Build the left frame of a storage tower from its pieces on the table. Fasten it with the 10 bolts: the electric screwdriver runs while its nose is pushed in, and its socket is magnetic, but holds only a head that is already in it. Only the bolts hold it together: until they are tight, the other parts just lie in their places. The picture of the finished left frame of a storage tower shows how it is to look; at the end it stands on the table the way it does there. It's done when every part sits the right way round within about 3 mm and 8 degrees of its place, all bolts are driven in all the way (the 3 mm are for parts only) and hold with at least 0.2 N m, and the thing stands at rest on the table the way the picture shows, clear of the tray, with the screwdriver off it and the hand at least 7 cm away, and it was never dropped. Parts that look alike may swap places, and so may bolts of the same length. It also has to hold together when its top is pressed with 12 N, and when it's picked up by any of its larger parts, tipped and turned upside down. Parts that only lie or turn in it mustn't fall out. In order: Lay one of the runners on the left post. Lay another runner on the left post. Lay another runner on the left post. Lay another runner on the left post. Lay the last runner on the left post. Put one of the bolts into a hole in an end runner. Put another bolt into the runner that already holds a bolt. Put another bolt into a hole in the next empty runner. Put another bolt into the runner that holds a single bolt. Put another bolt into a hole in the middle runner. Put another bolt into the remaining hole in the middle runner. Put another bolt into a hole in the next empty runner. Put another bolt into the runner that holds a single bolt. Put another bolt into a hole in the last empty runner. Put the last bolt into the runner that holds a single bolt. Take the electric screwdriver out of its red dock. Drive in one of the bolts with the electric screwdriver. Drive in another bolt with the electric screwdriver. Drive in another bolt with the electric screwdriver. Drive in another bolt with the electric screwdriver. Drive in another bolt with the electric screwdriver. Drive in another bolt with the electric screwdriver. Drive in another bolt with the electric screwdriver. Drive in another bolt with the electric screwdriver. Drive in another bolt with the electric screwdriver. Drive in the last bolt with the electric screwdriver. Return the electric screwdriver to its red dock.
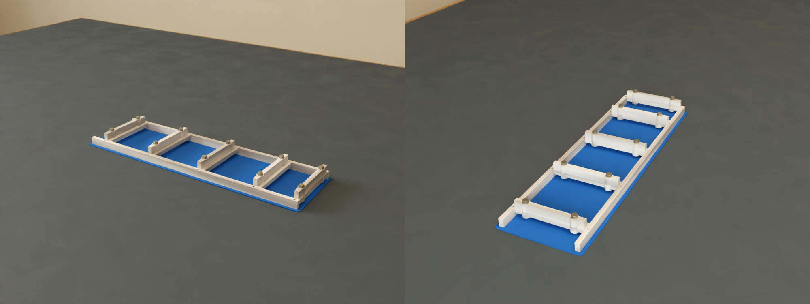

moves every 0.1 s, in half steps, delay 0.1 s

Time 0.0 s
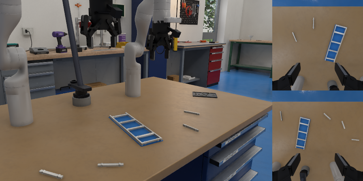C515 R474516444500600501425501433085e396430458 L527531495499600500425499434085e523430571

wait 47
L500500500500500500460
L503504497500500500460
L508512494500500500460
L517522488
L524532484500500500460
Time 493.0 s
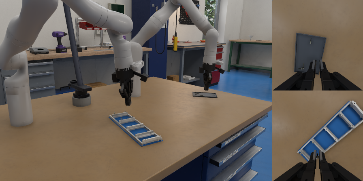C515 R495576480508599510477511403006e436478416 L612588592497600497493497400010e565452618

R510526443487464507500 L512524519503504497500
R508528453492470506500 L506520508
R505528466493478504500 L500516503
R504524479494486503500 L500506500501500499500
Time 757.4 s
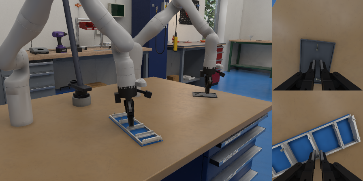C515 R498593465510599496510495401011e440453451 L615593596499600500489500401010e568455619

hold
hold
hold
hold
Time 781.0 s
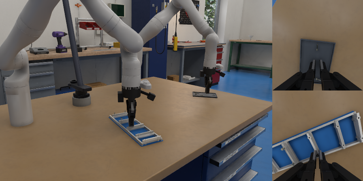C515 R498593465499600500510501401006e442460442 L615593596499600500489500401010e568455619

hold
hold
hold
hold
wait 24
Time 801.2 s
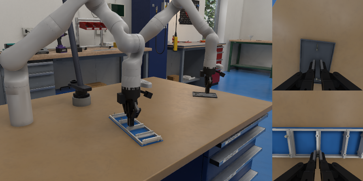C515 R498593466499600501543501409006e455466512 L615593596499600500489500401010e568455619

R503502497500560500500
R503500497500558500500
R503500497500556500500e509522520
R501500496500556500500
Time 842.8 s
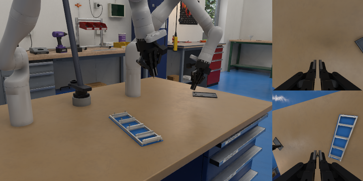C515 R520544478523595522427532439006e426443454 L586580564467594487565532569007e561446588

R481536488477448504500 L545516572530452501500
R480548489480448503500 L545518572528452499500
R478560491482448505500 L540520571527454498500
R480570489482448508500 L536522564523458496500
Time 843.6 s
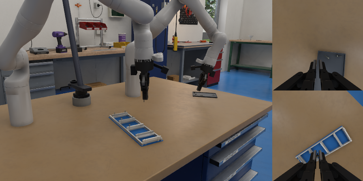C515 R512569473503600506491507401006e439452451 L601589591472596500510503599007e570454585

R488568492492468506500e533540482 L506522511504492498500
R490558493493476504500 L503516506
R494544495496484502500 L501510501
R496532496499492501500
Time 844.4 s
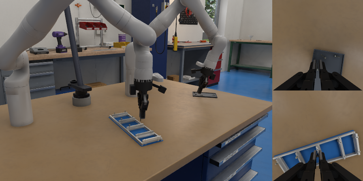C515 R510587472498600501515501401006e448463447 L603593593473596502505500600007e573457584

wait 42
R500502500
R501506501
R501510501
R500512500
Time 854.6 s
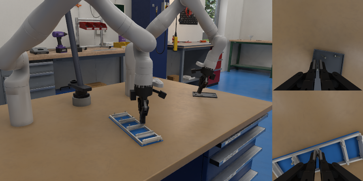C515 R510593471498600501515501401006e450466447 L603593593473596502505500600007e573457584

hold
hold
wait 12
R500504500500504500500
R500504500500516500500
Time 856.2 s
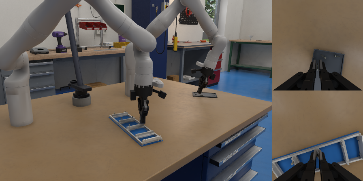C515 R510593471498600501515501401006e450466447 L603593593473596502505500600007e573457584

R500504497500530500500
R500504497500546500500
R500504497500558500500
R498504496500562500500
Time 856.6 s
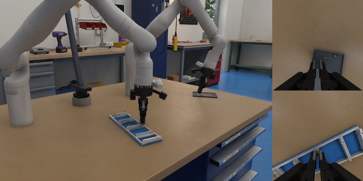C515 R510593471498600501494501400006e450465449 L603593593473596502505500600007e573457584

R498504496500562500500
R497504497500562500500
R497504497500562500500
R496504496500560500500
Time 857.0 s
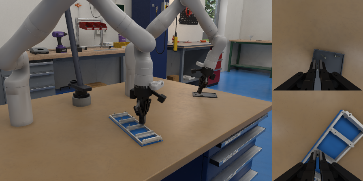C515 R510593470499600502451501413006e450463452 L603593593473596502505500600007e573457584

R496504496500560500500
R494504497499562501500
R494504497499562501500
R494504497499562501500
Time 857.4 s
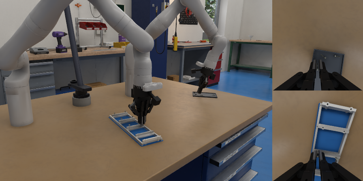C515 R509593469500600503418502443006e450461457 L603593593473596502505500600007e573457584

R494504497500562500500
R494504497500562500500
R494504497499562501500
R494504500499562501500
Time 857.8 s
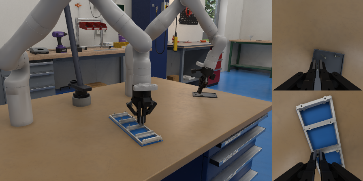C515 R508593468501600503401502485006e450459461 L603593593473596502505500600007e573457584

R494504500499562501500
R494504500500562500500
R494504500500562500500
R496504502500562500500
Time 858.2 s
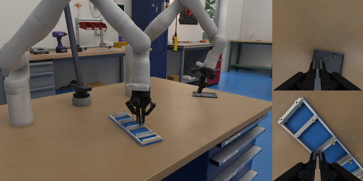C515 R507593468502600502405501530006e450457467 L603593593473596502505500600007e573457584

R496504502500562503500e507500537
R496504502499560501500
R496504504499560501500
R496506504500562500500
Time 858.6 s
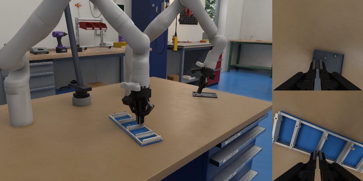C515 R506593469502600501427501569006e450456474 L603593593473596502505500600007e573457584

R497506503500562500500
R497506503500562500500
R499506504500562500500
R499506504500562500500
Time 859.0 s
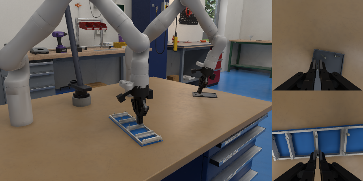C515 R505593470502600500465501594006e450456479 L603593593473596502505500600007e573457584

R499504504500562503500
R499504504501562501500
R499504504500562500500
R500504503500560500500
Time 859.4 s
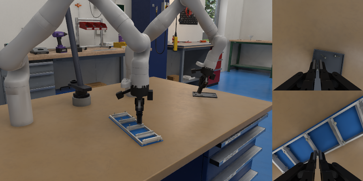C515 R505593471502600499510500600006e451457485 L603593593473596502505500600007e573457584

R502504504499560501500
R502504504499562501500
R502504504500562500500e507512537
R503504503500562500500
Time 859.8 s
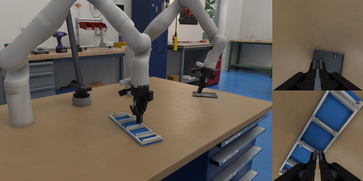C515 R505593472501600498552501585006e452458492 L603593593473596502505500600007e573457584

R503506503500562500500
R503506503500562500500
R503506503500562500500
R504504501500560500500
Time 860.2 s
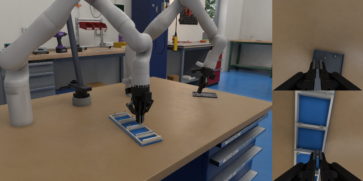C515 R506593473500600498584501554006e453460498 L603593593473596502505500600007e573457584

R504504501500560500500
R504504501500562500500
R504506501500562500500
R503506500500562500500
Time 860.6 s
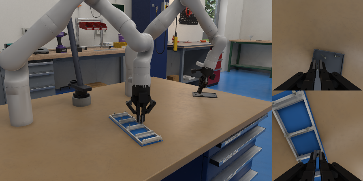C515 R507593474499600499599501512006e454462503 L603593593473596502505500600007e573457584

R503506500500562500500
R504506498499562501500
R504506498499562501500e509524531
R503506497500562500500
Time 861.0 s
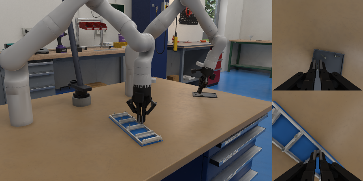C515 R508593474498600499594501467006e455465507 L603593593473596502505500600007e573457584

R503506497500560500500
R503506497500560500500
R503506497500562500500
R503506497500562500500
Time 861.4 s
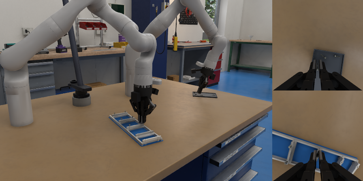C515 R509593473498600500570501429006e457469512 L603593593473596502505500600007e573457584

R501506496499562501500
R501506496497562500500
R501504496499562499500
R501504496500560500500e508522518
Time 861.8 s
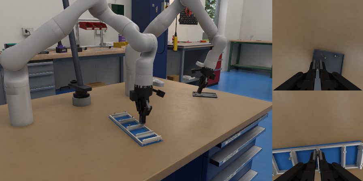C515 R510593472498600500532501405006e458473515 L603593593473596502505500600007e573457584

R501502496500558500500
R501502496500558500500
R501502496500556500500
R500502497500546500500
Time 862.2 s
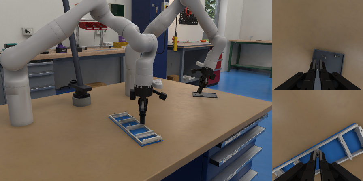C515 R510593471498600502489501401006e459476518 L603593593473596502505500600007e573457584

R500502497499534499500
R500502497499518499500
hold
hold
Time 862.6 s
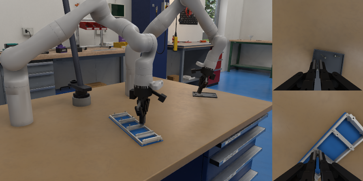C515 R510593470499600502464501407006e460478520 L603593593473596502505500600007e573457584

hold
hold
hold
hold
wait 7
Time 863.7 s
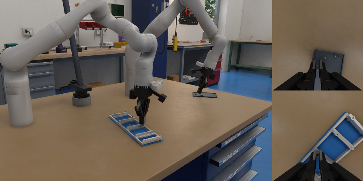C515 R510593470499600502464501407006e460478520 L603593593473596502505500600007e573457584

hold
hold
hold
hold
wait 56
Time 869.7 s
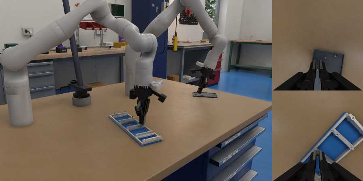C515 R510593470499600502464501407006e460478520 L603593593473596502505500600007e573457584

hold
hold
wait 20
L501502499
L504504498
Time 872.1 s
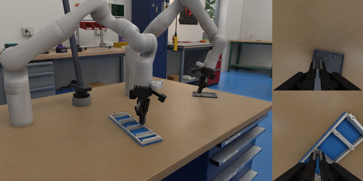C515 R510593470499600502464501407006e460478520 L603593593473596502505500600007e573457584

L507506498500498500500
L507508498
L504508501
L501508501
